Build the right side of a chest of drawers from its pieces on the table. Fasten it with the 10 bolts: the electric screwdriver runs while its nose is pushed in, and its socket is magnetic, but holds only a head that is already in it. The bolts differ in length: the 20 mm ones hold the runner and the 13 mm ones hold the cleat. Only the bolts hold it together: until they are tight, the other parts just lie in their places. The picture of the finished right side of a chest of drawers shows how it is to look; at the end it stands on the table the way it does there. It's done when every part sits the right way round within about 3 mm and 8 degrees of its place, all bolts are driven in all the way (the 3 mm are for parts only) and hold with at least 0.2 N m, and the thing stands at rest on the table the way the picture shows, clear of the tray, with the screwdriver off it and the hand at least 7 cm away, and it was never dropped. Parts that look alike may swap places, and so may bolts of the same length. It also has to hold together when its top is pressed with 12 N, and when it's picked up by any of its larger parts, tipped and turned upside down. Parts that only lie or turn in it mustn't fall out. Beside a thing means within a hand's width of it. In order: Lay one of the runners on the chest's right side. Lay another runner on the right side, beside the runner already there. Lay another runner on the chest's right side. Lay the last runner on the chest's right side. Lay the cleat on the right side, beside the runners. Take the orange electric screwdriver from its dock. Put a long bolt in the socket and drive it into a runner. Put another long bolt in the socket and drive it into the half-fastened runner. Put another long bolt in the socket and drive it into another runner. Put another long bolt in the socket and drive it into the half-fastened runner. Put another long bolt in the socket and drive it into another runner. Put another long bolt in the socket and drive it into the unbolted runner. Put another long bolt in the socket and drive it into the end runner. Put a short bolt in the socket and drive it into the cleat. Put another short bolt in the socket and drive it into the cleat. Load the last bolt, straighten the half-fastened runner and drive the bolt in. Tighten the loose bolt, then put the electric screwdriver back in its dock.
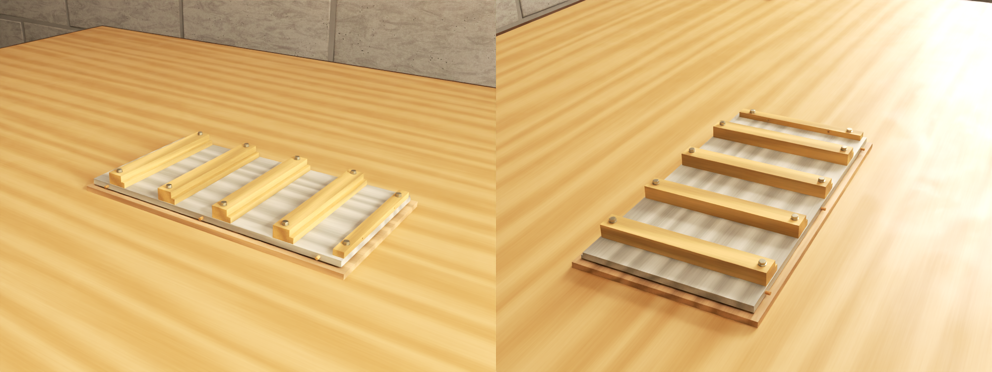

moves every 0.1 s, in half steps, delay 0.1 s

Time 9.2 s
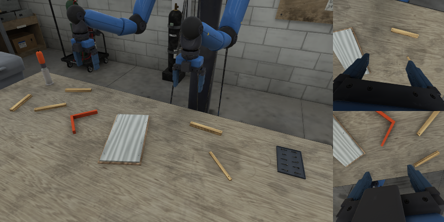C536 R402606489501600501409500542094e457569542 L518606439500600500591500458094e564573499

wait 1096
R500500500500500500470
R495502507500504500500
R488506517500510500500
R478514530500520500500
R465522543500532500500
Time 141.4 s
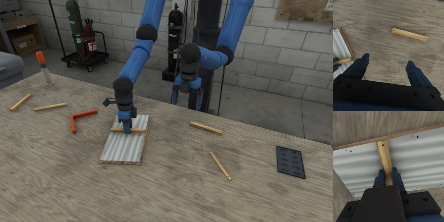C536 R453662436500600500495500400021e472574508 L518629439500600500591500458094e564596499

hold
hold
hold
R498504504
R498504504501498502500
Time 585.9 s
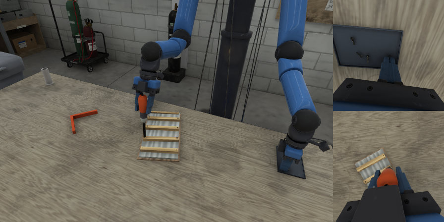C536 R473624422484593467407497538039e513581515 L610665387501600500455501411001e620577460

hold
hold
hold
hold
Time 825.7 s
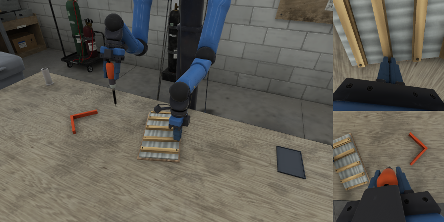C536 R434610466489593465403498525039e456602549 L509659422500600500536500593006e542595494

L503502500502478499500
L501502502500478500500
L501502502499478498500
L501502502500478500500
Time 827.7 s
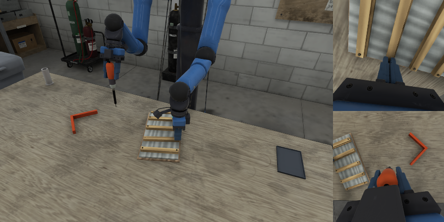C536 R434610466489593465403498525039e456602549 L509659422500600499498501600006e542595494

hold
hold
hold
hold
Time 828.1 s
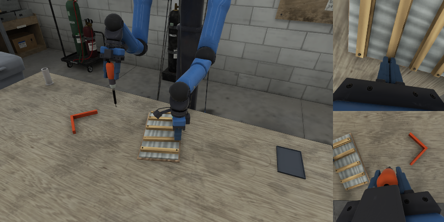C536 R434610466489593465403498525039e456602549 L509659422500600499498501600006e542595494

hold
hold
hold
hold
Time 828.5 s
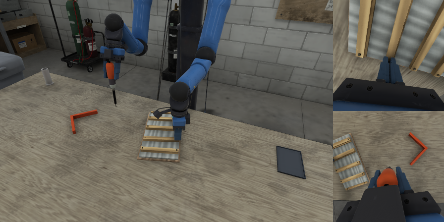C536 R434610466489593465403498525039e456602549 L509659422500600499498501600006e542595494

hold
hold
hold
hold
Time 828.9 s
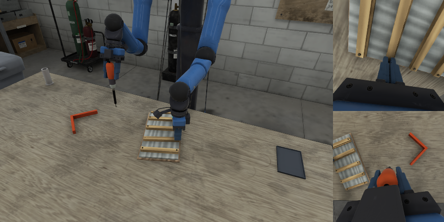C536 R434610466489593465403498525039e456602549 L509659422500600499498501600006e542595494

hold
hold
hold
hold
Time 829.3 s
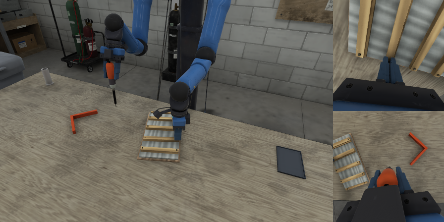C536 R434610466489593465403498525039e456602549 L509659422500600499498501600006e542595494

hold
hold
hold
hold
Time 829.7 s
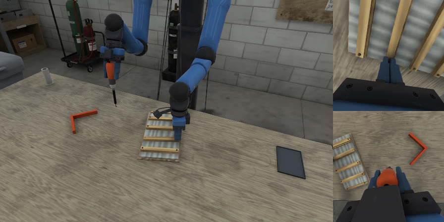C536 R434610466489593465403498525039e456602549 L509659422500600499498501600006e542595494

hold
hold
hold
hold
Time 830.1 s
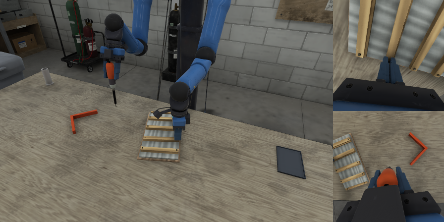C536 R434610466489593465403498525039e456602549 L509659422500600499498501600006e542595494

hold
hold
hold
hold
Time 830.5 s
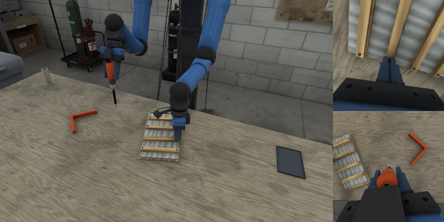C536 R434610466489593465403498525039e456602549 L509659422500600499498501600006e542595494

hold
hold
hold
hold
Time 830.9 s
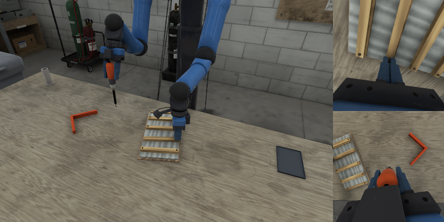C536 R434610466489593465403498525039e456602549 L509659422500600499498501600006e542595494

hold
hold
hold
hold
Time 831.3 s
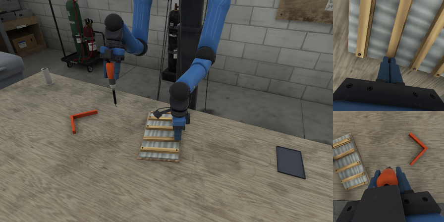C536 R434610466489593465403498525039e456602549 L509659422500600499498501600006e542595494

hold
hold
hold
L501502502502500499514
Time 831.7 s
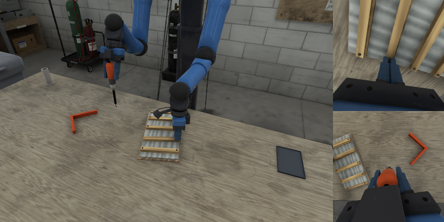C536 R434610466489593465403498525039e456602549 L509659422500600499498501600006e542595494

L501502502502500499504
hold
L501500502
L498498501500504500500
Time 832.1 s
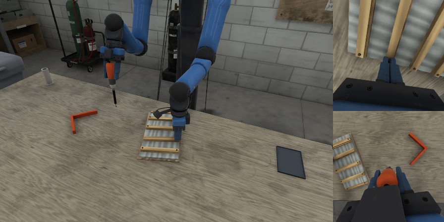C536 R434610466489593465403498525039e456602549 L509659422500600500498500600006e542595494

L500496500500518500500
L500496500500534500500
L502496499500550500500
L500498500500564500500
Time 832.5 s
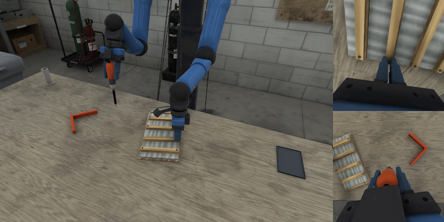C536 R434610466489593465403498525039e456602549 L509659422500600500511500599010e542595494

L501498502500572500500
L501500502500574500500
L501500502500574500500
L501498502500574500500
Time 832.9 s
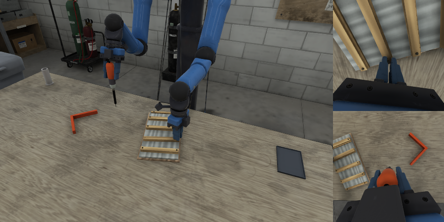C536 R434610466489593465403498525039e456602549 L509659422500600500560500580010e542595494

L501498502500574500500
L498498501500572500500
L498500501500570500500
L500500500500566500500
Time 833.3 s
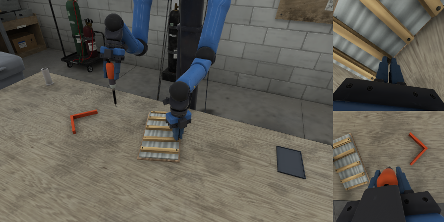C536 R434610466489593465403498525039e456602549 L509659422500600500594499535010e542595494

L503500500500550500500
L501500502498534501500
L501502502500516500500
L502500499500504500500
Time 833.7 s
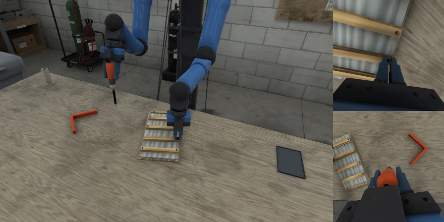C536 R434610466489593465403498525039e456602549 L509659422500600500600500496010e542595494

hold
L500500500500500500490
hold
hold
hold
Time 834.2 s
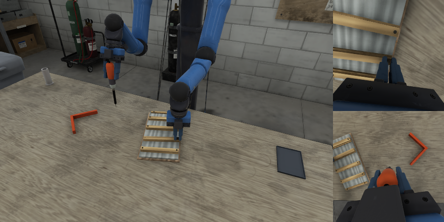C536 R434610466489593465403498525039e456602549 L509659422500600500600500494010e542595494

hold
hold
hold
hold
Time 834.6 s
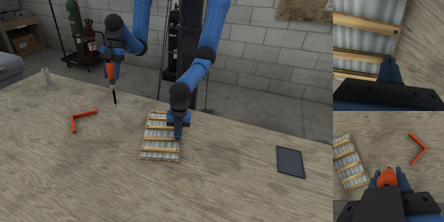C536 R434610466489593465403498525039e456602549 L508659421500600500600500494004e542595494

hold
hold
hold
hold
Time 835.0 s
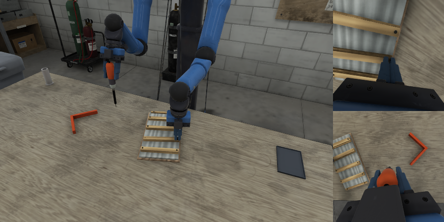C536 R434610466489593465403498525039e456602549 L508659421500600500600500494004e542595494

hold
hold
hold
hold
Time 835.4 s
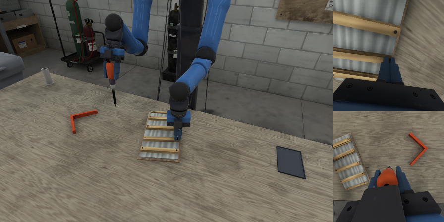C536 R434610466489593465403498525039e456602549 L508659421500600500600500494004e542595494

hold
hold
hold
hold
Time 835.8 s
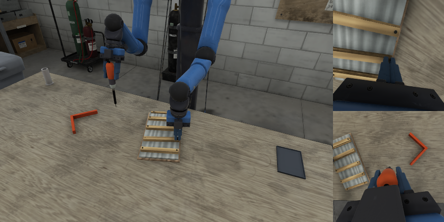C536 R434610466489593465403498525039e456602549 L508659421500600500600500494004e542595494

L501500502500494500500
L501500502500480500500
L501500502500458500500
L501500502500434500500
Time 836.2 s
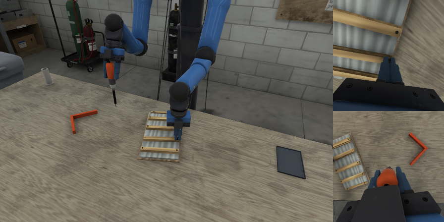C536 R434610466489593465403498525039e456602549 L508659422500600500600500501004e542595494

L501500502500416500500
L500500500500406500500
L502500499500404500500
L502500499500402500500
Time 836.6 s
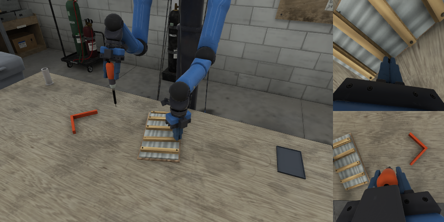C536 R434610466489593465403498525039e456602549 L508659422500600500582500557005e542595494

L502500499500402500500
L500500500500404500500
L501500502500402500500
L501498502500402500500
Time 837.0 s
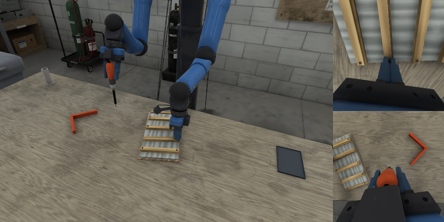C536 R434610466489593465403498525039e456602549 L509659421500600500521500598005e542595494

L501498502500404500500
L500498500500408500500
L500498500500422500500
L500498500500444500500
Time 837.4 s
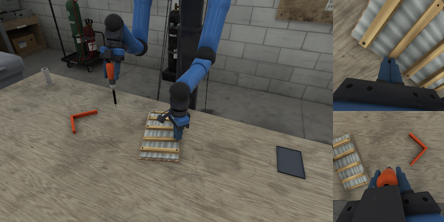C536 R434610466489593465403498525039e456602549 L509659422500600500450500587004e542595494

L500498500500466500500
L500498500500484500500
hold
hold
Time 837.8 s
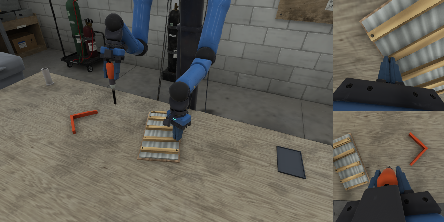C536 R434610466489593465403498525039e456602549 L509659422501600500428501569005e542595494

hold
hold
hold
hold
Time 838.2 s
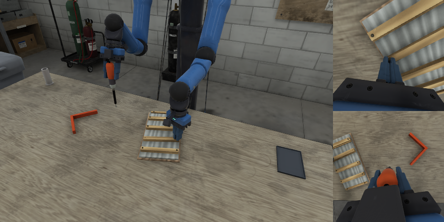C536 R434610466489593465403498525039e456602549 L509659422501600500427501569005e542595494

hold
hold
hold
hold
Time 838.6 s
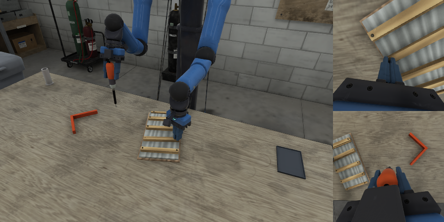C536 R434610466489593465403498525039e456602549 L509659422501600500427501569005e542595494

hold
hold
hold
hold
